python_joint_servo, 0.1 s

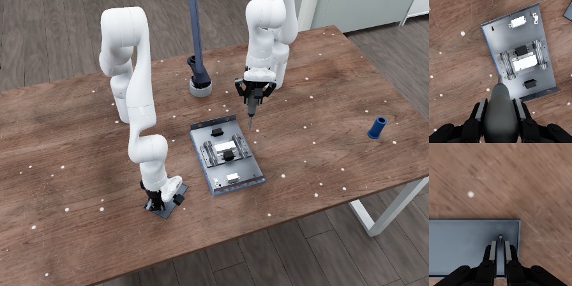R joints 8 43 9 101 -10 37 50, 532 -311 36, 0 0 -100, 68 -73 0, 8. L joints 72 19 45 95 -14 71 -4, 381 68 276, 1 -1 -100, -34 -94 1, 34. Camera 1131 -337 1096, -58 21 -78, 32 95 1
right.servo_j([0.145, 0.743, 0.164, 1.763, -0.182, 0.654, 0.869])
right.gripper.move(0.008)
left.servo_j([1.255, 0.325, 0.782, 1.659, -0.246, 1.245, -0.071])
left.gripper.move(0.034)

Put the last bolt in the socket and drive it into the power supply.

right.servo_j([0.142, 0.752, 0.160, 1.767, -0.184, 0.640, 0.872])
right.gripper.move(0.009)
left.servo_j([1.255, 0.323, 0.782, 1.658, -0.246, 1.246, -0.071])
left.gripper.move(0.000)
